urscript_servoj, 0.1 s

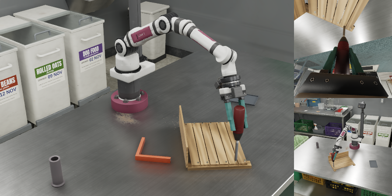R joints 5 53 55 -29 54 17, 633 -99 170, 41 -22 -88, 47 88 0, 37. Camera 1293 -1259 952, -61 65 -45, 74 67 -3
servoj([0.0835, 0.9282, 0.9644, -0.5128, 0.9427, 0.2931])
rq_move(138)

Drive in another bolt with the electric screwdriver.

servoj([0.0843, 0.9353, 0.9760, -0.5080, 0.9202, 0.3052])
rq_move(255)
